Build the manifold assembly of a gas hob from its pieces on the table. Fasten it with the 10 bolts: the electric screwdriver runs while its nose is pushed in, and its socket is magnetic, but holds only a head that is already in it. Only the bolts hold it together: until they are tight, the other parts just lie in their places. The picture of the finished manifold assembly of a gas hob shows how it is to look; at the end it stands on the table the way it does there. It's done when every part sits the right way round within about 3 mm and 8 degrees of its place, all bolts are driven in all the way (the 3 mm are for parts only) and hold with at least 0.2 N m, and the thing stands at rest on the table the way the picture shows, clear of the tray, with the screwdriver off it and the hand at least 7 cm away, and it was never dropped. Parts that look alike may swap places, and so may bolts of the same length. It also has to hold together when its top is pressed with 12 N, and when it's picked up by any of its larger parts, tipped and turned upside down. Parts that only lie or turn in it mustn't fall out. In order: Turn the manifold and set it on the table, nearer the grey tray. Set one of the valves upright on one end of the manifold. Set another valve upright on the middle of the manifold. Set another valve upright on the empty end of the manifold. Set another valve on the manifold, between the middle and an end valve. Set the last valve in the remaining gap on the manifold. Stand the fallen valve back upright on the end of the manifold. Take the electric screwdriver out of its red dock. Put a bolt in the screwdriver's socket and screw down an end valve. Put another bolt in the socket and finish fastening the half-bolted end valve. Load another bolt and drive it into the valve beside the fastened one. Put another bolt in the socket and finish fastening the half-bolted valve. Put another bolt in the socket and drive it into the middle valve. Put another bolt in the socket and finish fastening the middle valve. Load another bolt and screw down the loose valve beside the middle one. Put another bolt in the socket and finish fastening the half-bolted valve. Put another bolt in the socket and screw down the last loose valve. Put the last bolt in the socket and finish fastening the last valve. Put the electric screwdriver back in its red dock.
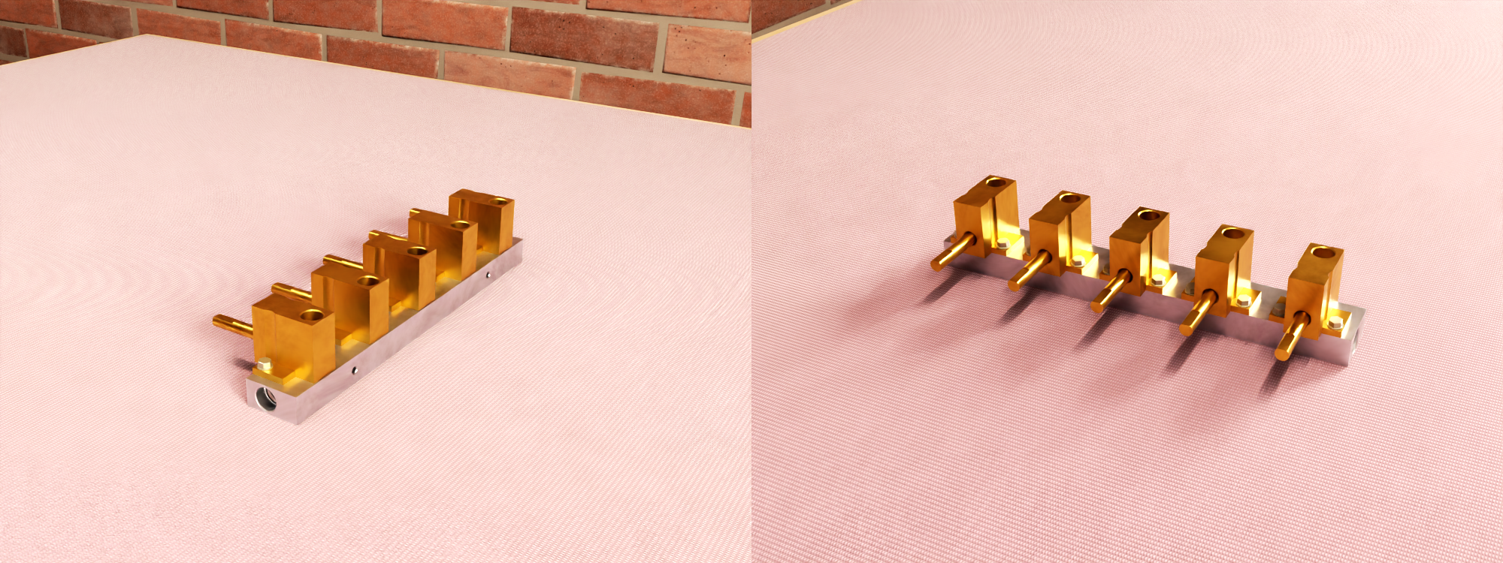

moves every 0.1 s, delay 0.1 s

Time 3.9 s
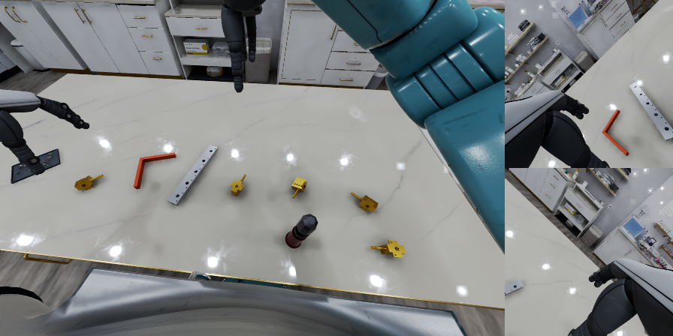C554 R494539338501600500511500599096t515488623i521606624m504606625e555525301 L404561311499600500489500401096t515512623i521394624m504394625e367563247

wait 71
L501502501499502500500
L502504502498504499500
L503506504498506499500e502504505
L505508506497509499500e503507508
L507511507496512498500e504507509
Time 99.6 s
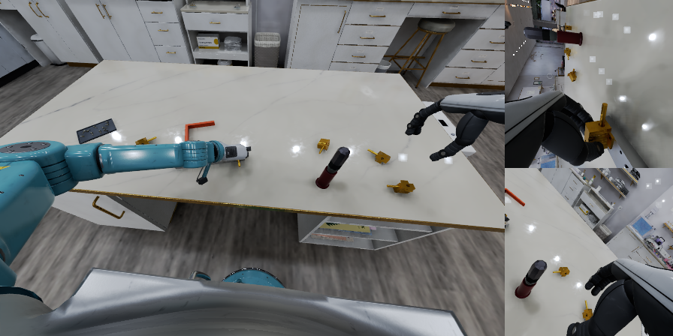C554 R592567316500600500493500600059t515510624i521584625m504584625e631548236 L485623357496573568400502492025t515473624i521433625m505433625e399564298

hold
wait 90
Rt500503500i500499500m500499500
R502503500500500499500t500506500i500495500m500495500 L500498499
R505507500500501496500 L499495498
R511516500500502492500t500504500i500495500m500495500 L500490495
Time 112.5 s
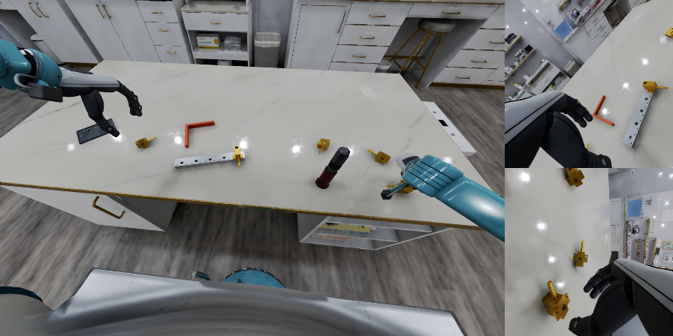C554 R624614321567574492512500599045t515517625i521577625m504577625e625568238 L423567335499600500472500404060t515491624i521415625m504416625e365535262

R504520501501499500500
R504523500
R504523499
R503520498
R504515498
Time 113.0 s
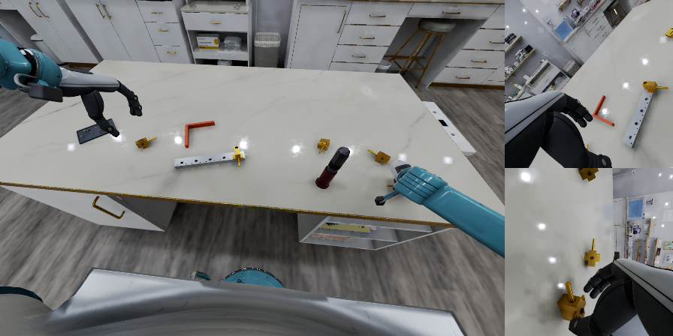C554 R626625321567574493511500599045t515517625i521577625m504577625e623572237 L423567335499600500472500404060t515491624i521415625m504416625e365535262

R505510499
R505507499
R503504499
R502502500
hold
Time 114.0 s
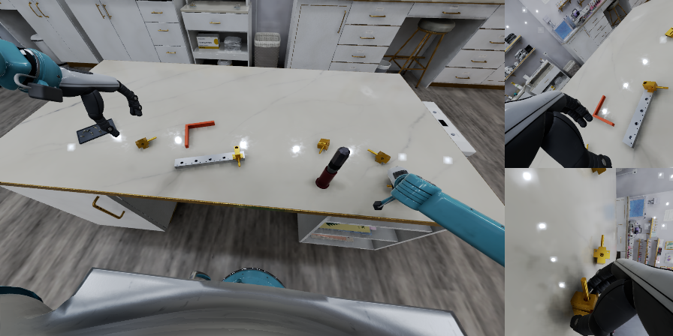C554 R628630321567574493511500599035t515523625i521573625m504573625e623572236 L423567335499600500472500404060t515491624i521415625m505416625e365535262

Rt500505500i500495500m500495500
Ri500495500m500495500
Rt500505500i500495500m500495500
Rt500505500i500495500m500495500
Rt499505500i500495500m500495500
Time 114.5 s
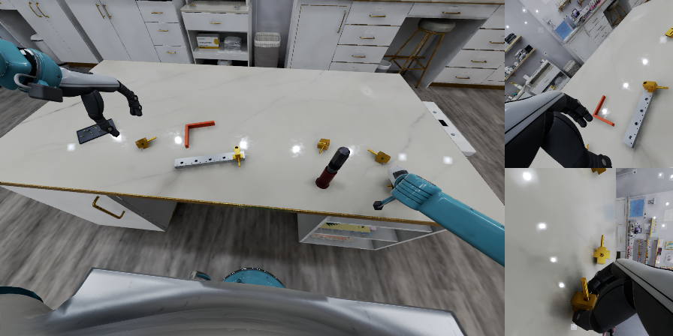C554 R628630321567574493511500599021t516529625i521565626m504565625e623572236 L423567335499600500472500404060t515491624i521415625m504416625e365535262

Rt499500500i500494500m500495500
Ri500494500m500497500
Rt500504499i500498499m500499499
Rt501512497i500496498m500498499
Rt501518495i500494497m500496498
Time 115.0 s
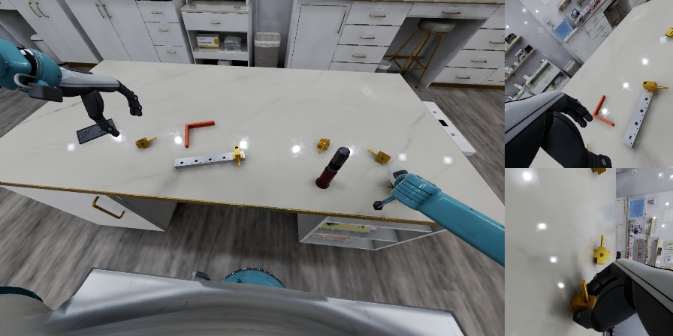C554 R628630321567574493511500599016t516531625i521561625m504563625e623572236 L423567335499600500472500404060t515491624i521415625m505416625e365535262

Rt501518494i500491497m500495498
Rt501516495m500494498
Ri499491497
hold
hold
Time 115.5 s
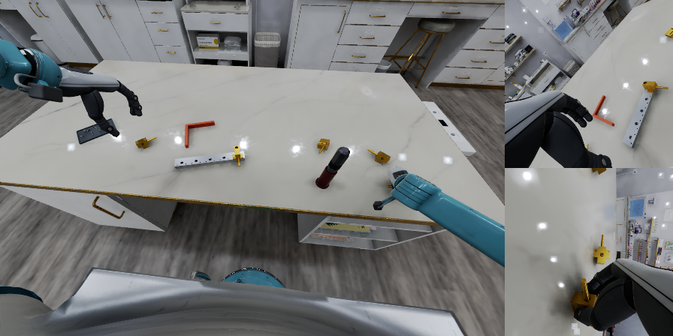C554 R628630321567574493511500599014t516533624i521561625m504563625e623572236 L423567335499600500472500404060t515491624i521415625m505416625e365535262

hold
Rt500515495
R500498500
R500496501
R500491501500500501500
R500485500500500502500m500494497
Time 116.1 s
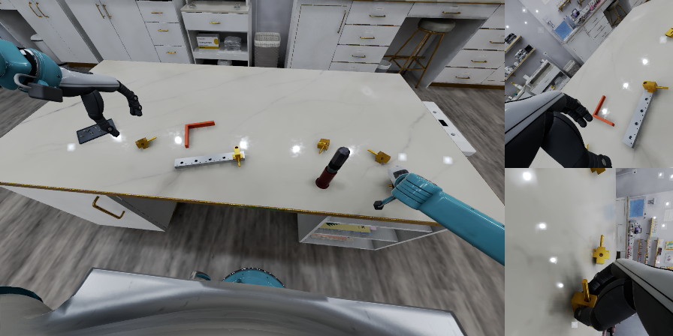C555 R628628321566574493511500599014t516533624i521561625m504563626e623572236 L423567335499600500472500404060t515491624i521415625m505416625e365535262

R500482499500500505500
R500484499501500508500
R501488499501500512500
R503492499501500516500
R503493499502500519500
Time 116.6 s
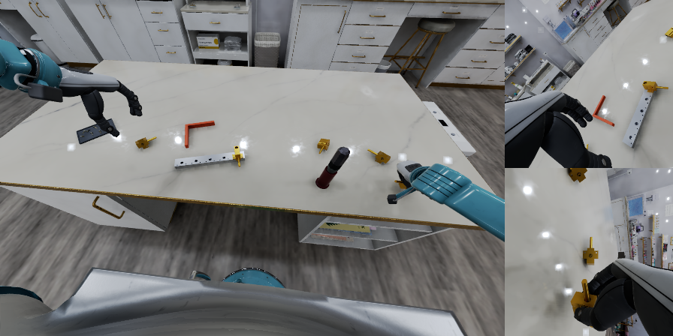C555 R628622320552585494511500599014t516533624i521561625m504563625e628563233 L423567335499600500472500404060t515491624i521415625m505416625e365535262

R503494499502501519500
R503494499501501519500
R504494500501500519500
R505494500502500519500
R505495499502501520500
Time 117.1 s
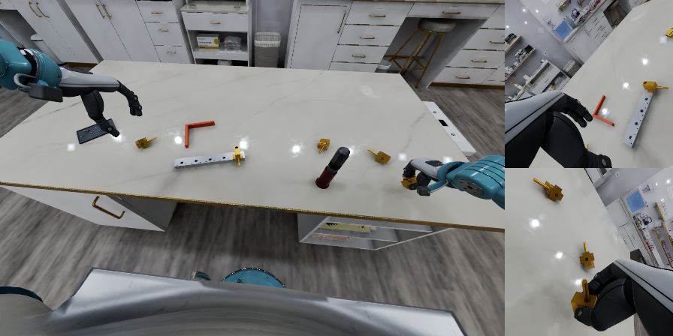C555 R629620320520598497511501599014t516533624i521561625m504563625e631552229 L423567335499600500472500404060t515491624i521415625m504416625e365535262

R504495499502501520500
R504495499502500519500
R504496499502500519500
R504496500502501519500
R504496500501501519500
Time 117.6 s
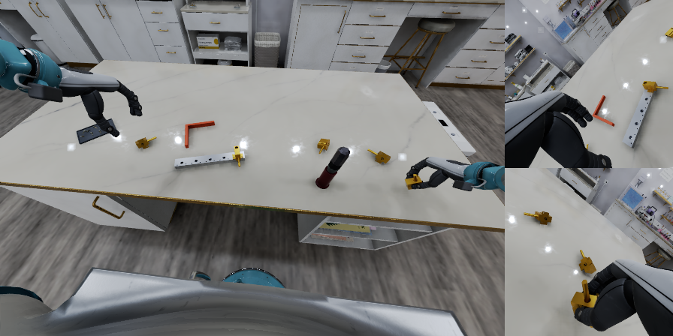C554 R629618320485599501512501599014t515533624i521561625m504563625e632547227 L423567335499600500472500404060t515491624i521415625m504416625e365535262

R504497500501501519500
R504497500502500520500
R503497500502500520500e497514504
R503497500502500519500
R503497500502501519500
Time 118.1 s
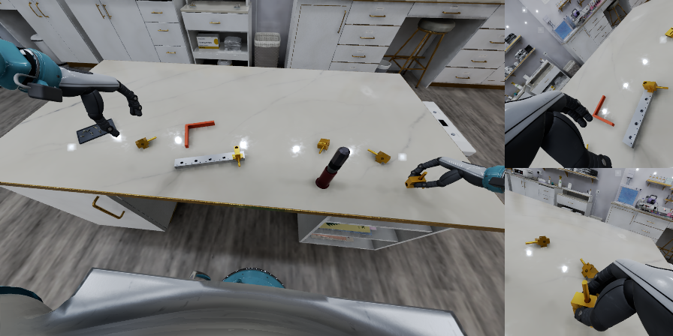C555 R630616320451587504512502599014t515533624i521561625m504563625e631554229 L423566335499600500472500404060t515491624i521415625m505416625e365535262

R503499499501501519500
R503500499501500518500
R503504499501500515500
R502509499501500512500
R501514499501500507500
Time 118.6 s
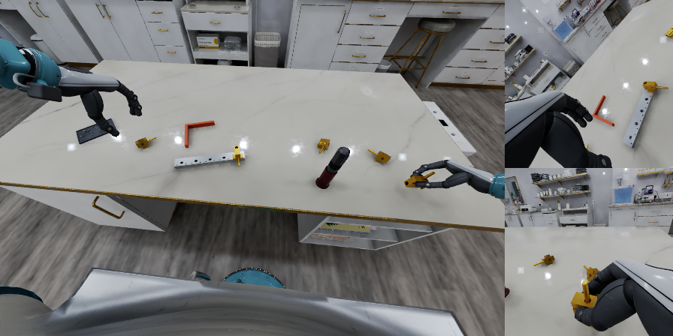C555 R631617320428569507512503599014t515533624i521561625m504563625e627565235 L423566335499600500472500404060t515491624i521415625m505416625e365535262

R500516499500500503500
R500514499
R500509499
R500504499
hold
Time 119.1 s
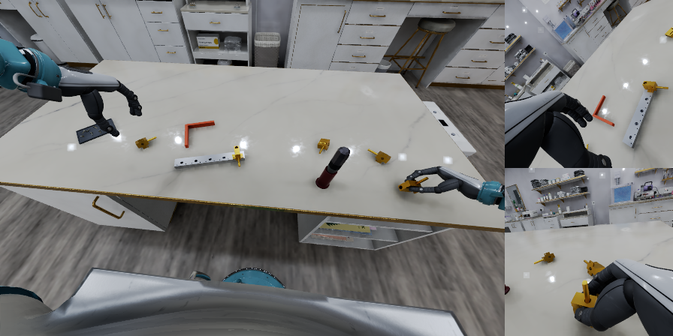C555 R630623319426567507511503599014t515533624i521561625m504563625e624569239 L423566335499600500472500404060t515491624i521415625m504416625e365535262

hold
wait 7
R500500500
R500501501
R499502501499500499500
R499503501498500499500
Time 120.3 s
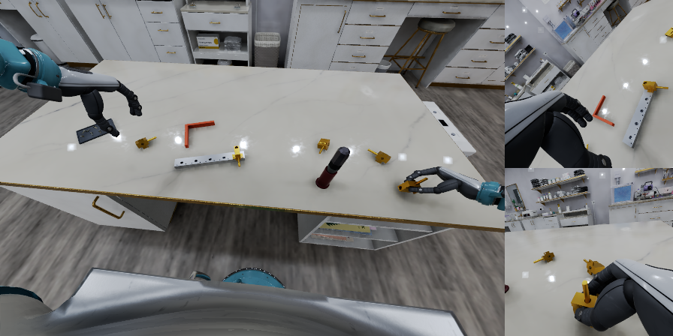C555 R630623320426567506512503599014t515533624i521561625m504563625e624569239 L423566335499600500472500404060t515491624i521415625m504416625e365535262

R499504501497500498500m500493497
R499505501
R500505501498499498500
R500505501
R500504500
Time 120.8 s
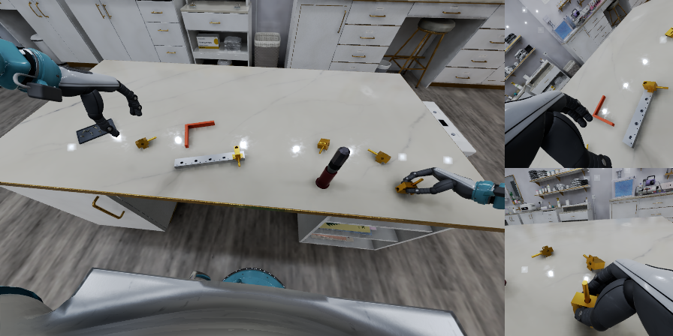C555 R630626320428570503511507599014t515533624i521561625m504563625e623570241 L423566335499600500472500404060t515491624i521415625m504416625e365535262

R500504499
R501503500
hold
R500499500m501494498
hold
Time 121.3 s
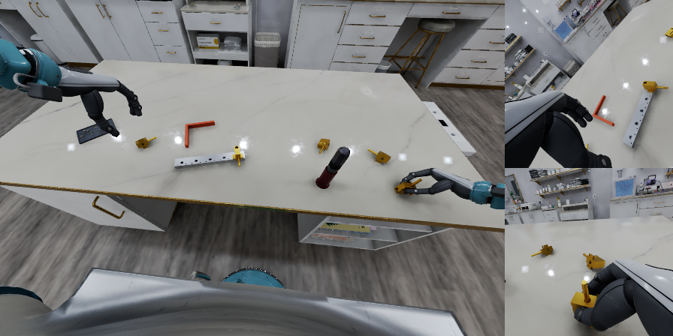C554 R630627320428570503511507599014t515533624i521560625m504562625e623570241 L423566335499600500472500404060t515491624i521415625m505416625e365535262

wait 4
R500500500t501513496i500493498
Rt500506498i500497499m500497499
Rt500499500i500501500m500501500
Rt500499500
R500500499t500499500i500502500m500502500
Rt500498500i500502500m500502500
Rt500496500i500504500m500504500
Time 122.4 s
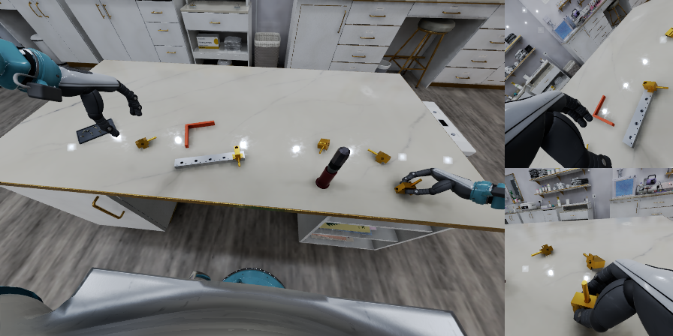C554 R630627320428570503511507599019t515530624i521563625m504565625e623570241 L423566335499600500472500404060t515491624i521415625m504416625e365535262

Rt500494500i500506500m500505500
Rm500503500
hold
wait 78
R500499500
R501497501
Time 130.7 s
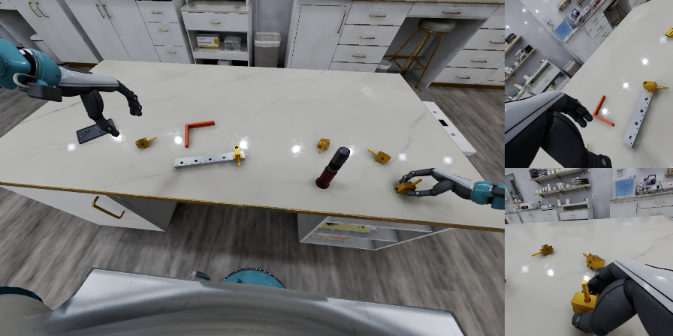C554 R630627320428570503511507599030t515524624i521569625m504569625e623570241 L423566335499600500472500404060t515491624i521415625m504416625e365535262

R501492501
R501486501
R501481501500501498500
R501479501499500494500
R499481501499500488500t500496500i500504500m500504500
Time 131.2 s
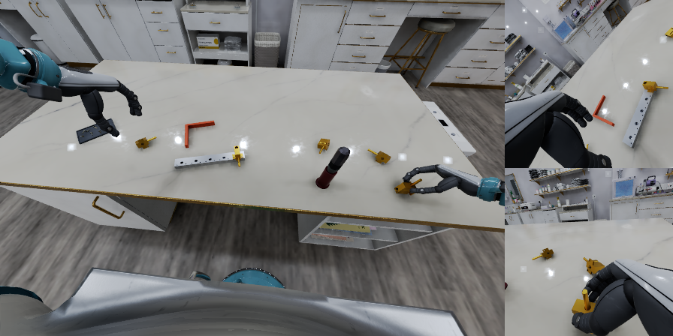C554 R631620320430571503512507599030t515524624i521569625m504569625e626565237 L423566335499600500472500404060t515491624i521415625m505416625e365535262

R496486501499500482500
R493490500499499477500
R492493500498499473500
R491496501498499471500
R489496501498498471500
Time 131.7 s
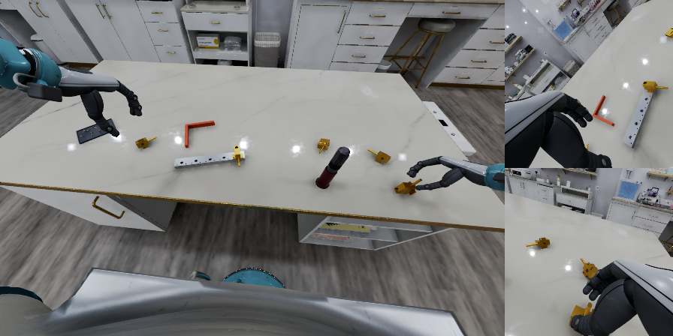C554 R629616320463593499513506599037t515521624i521573625m504573625e632550229 L423566335499600500472500404060t515491624i521415625m504416625e365535262

R489496500498498472500
R490496501499499471500
R491497501499499471500
R491497502499499471500
R492498502498499470500
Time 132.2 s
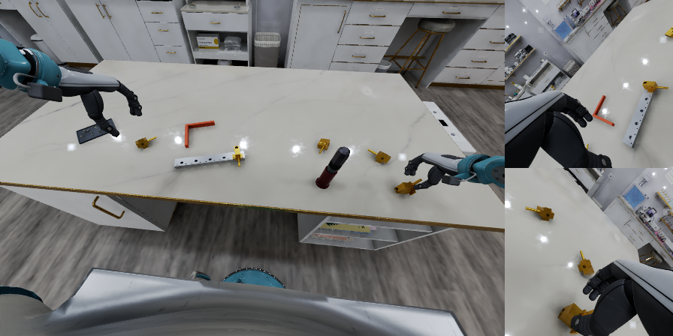C554 R626614320514599495512503599037t515521624i521573625m504573625e632550230 L423566335499600500472500404060t515491624i521415625m505416625e365535262

R492498502498499470500
R491499501498499472500
R492499501499499474500
R493500501499499479500
R496500501499499485500
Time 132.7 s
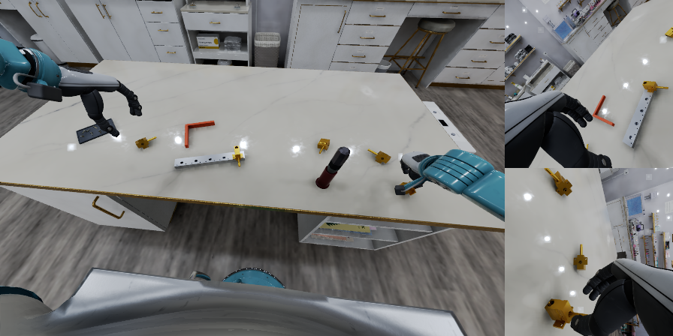C554 R624613321560580493511500599037t515521624i521573625m504573625e627564237 L423566335499600500472500404060t515491624i521415625m505416625e365535262

R498500501499500491500
hold
hold
hold
hold
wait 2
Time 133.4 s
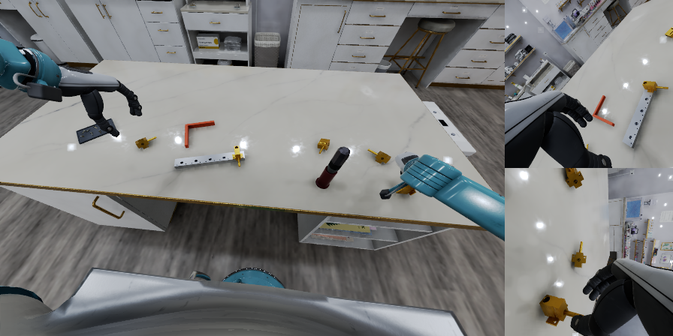C554 R623612321568573492511500599037t515521624i521573625m504573625e626566239 L423566335499600500472500404060t515491624i521415625m504416625e365535262

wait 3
R500501500
R500503499
R501507499
R502513499
R502519498500499500500
R503522498
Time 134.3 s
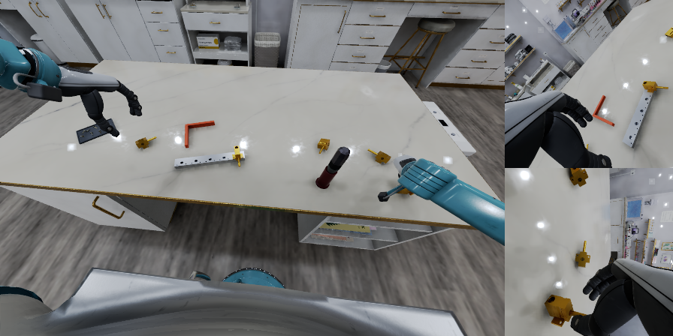C554 R624618321568573492511500599037t515521624i521573625m504573625e625568238 L423566335499600500472500404060t515491624i521415625m505416625e365535262

R503522498
R504520499
R504517499
R505513499
R506510500
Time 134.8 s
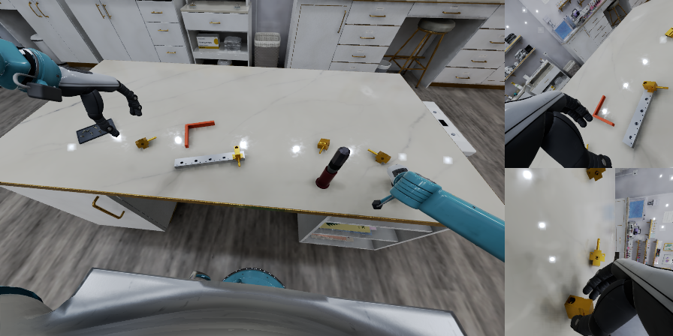C554 R626627320568573493511500599037t515521624i521573625m504573625e624571237 L423566335499600500472500404060t515491624i521415625m505416625e365535262

R504507500
R503504500
hold
hold
Rt500503500i500499500m500498500
Rt500506500i500496500m500495500
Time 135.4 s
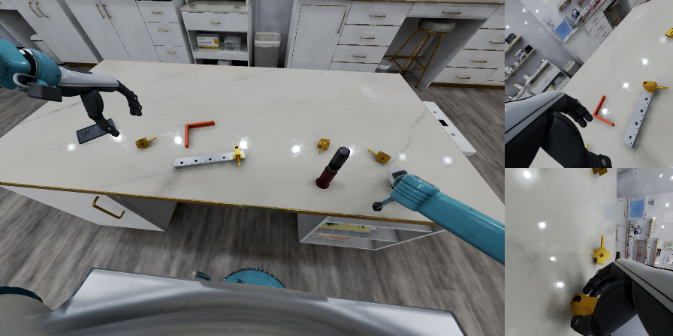C554 R628629320568573493511500599037t515521624i521573625m504573625e624571237 L423566335499600500472500404060t515491624i521415625m504416625e365535262

hold
Rt500505500i500496500m500495500
Rt500504500i500496500m500495500
Rt500504500i500496500m500495500
Rt500504500i500496500m500495500
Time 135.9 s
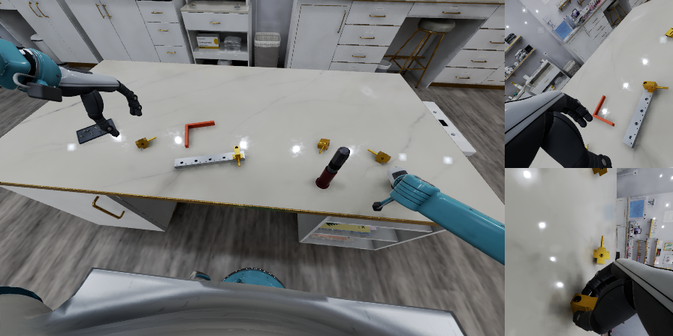C554 R628629320568573493511500599022t515529624i521566625m504565625e624571237 L423566335499600500472500404060t515491624i521415625m504416625e365535262

Rt500504500i500496500m500495500
Rt500504500i500496500m500500499
Rt500499500i500496500m500501499
Rt500502499i500499500m500497499
Rt500508498i500496499m500494499
Rt501515495i500492497m500493498
Rt501516495i500491497
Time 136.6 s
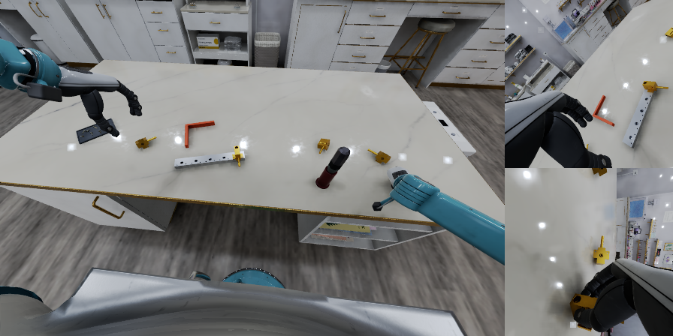C554 R628629320568573493511500599015t515532624i521562625m504562626e624571237 L423566335499600500472500404060t515491624i521415625m505416625e365535262

Rm500493498
Ri499491497
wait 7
Rm501493497
hold
R500499499e502496502
R499496500
R499491501
R500484502501501501500
R501480503502503503500
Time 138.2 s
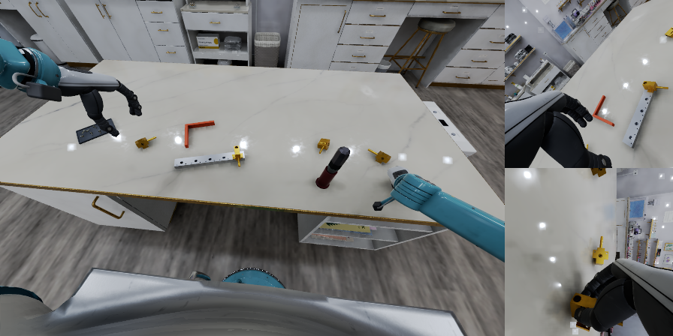C555 R627627320568573493511500599015t516532624i521562625m505562625e625569237 L423566335499600500472500404060t515491624i521415625m505416625e365535262

R502479506505504505500
R504481509507506508500
R505484510509509510500
R505485512511510511500
R505485513512510511500
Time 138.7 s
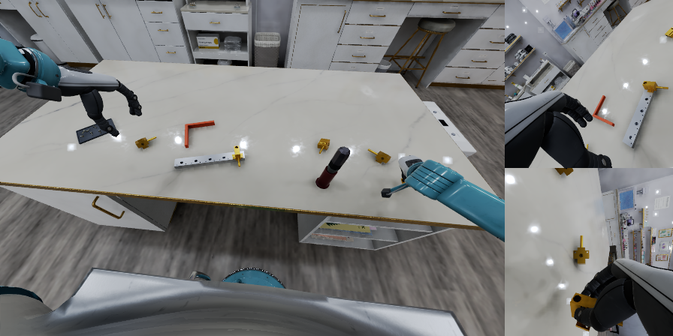C555 R629618324557582495523490597015t516532624i521562625m505562625e626566237 L423566335499600500472500404060t515491624i521415625m504416625e365535262

R506484513511510512500
R506486512511510512500
R506487512511510511500
R506488511511510511500
R505486512512510512500
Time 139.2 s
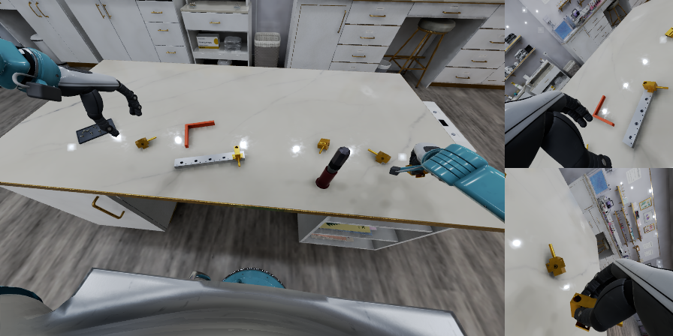C555 R631611331538592504543478587015t516532624i521562625m505562625e626565238 L423566335499600500472500404060t515491624i521415625m505416625e365535262

R505485512512511512500
R505485512511511512500
R505486512511510511500
R505487512511510511500i500492497
R505487511512510512500
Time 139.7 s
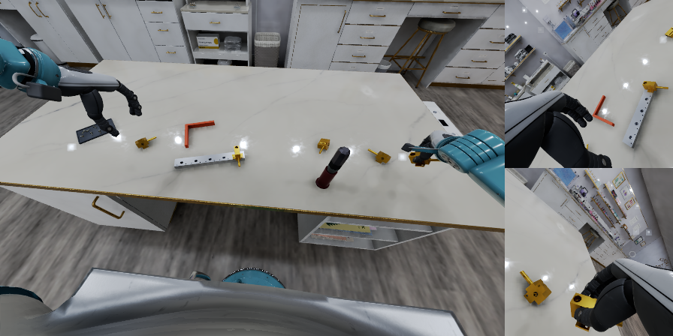C555 R633604338520596519564473572015t516532624i521562625m505562625e625567239 L423566335499600500472500404060t515491624i521415625m504416625e365535262

R505488512512510512500e498502503
R505489512511510511500
R504488512511510511500
R504487511511510512500m500493497
R505488511511510512500
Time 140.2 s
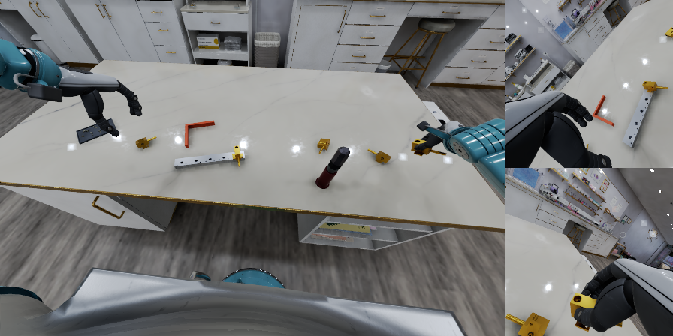C555 R635598345504593537582476553015t516532624i521562625m505562625e623570242 L423566335499600500472500404060t515491624i521415625m504416625e365535262

R506488511512510511500
R505488512512510511500
R505488512511511512500
R504488512511511512500
R504488511511510512500
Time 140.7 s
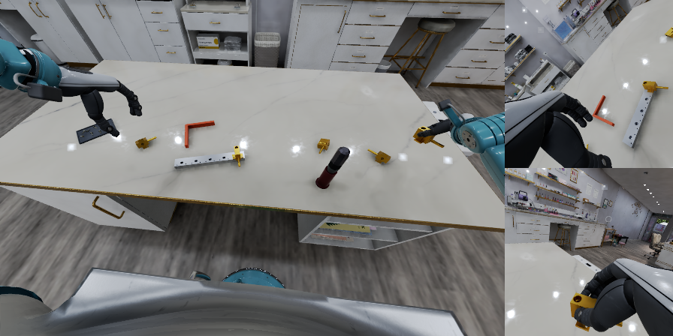C555 R637592352493583556594486531015t515532624i521562625m504562625e620574246 L423566335499600500472500404060t515491624i521415625m505416625e365535262

R504489511511509511500
R504489510510509510500
R503491509507507507500
R502494506505505505500
hold
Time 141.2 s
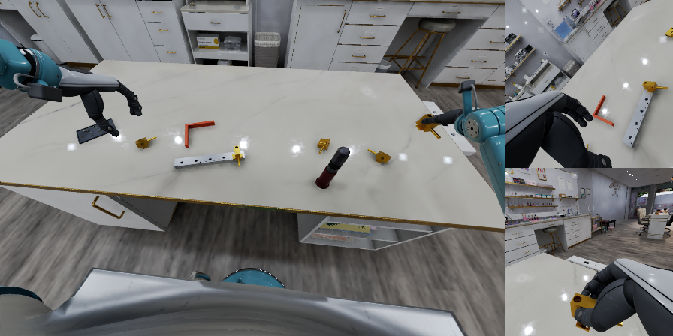C555 R639586358490571570599499516015t515532624i521562625m504562625e616577251 L423566335499600500472500404060t515491624i521415625m504416625e365535262

R500498500501501501500
hold
hold
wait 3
Rm500492497 B500501500
R500499500 B499505500
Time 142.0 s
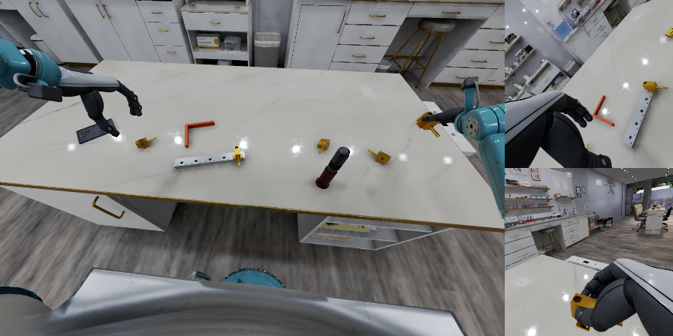C555 R639586359489570571599501514015t515532624i521562625m504562625e616577251 L423566335499600500472500404060t515491624i521415625m504416625e365535262

B498511500
B498518500
Rm500492496 B497524500
B496530500
B495536500
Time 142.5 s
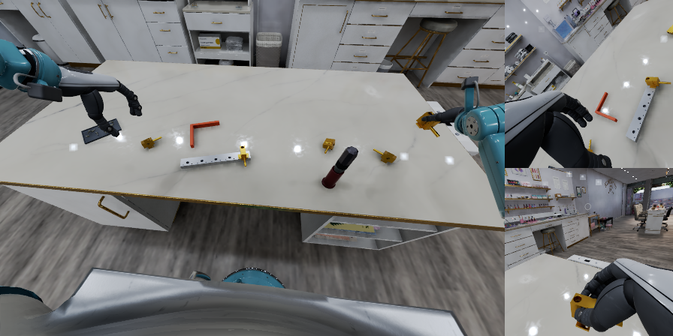C555 R639586359489570571599501514015t515532624i521562625m504561625e614577251 L423566335499600500472500404060t515491624i521415625m505416625e363535261

B494542500
B494546500
B493551500
B492555500
B492559500
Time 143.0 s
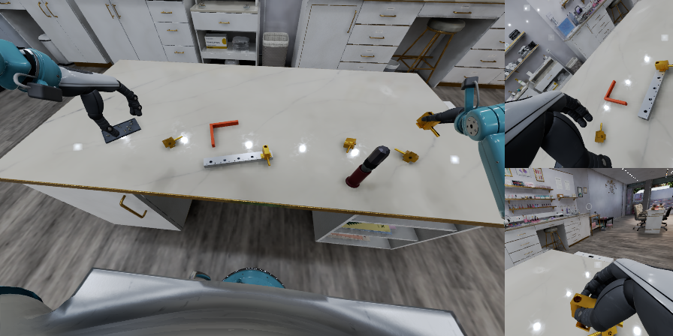C555 R639586359489570571599501514015t515532624i521562625m504561625e612577251 L423566335499600500472500404060t515491624i521415625m505416625e362535261

B492562500
B491565500
B491568500
B491570500
B490571500
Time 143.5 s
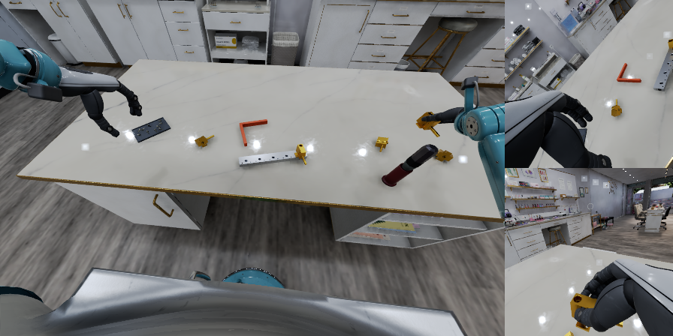C554 R639586359489570571599501514015t515532624i521562625m504561625e612577251 L423566335499600500472500404060t515491624i521415625m504416625e361535262

B490572500
B490572500
B490571500
B490571500
B491570500
